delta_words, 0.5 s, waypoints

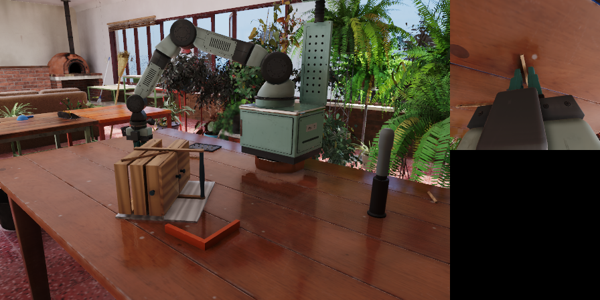R -353 382 1287, 0 100 0, -98 0 22, 15. Camera 1165, 0 27 96, 100 1 0

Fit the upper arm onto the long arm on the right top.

R right 9 down 4 near 2
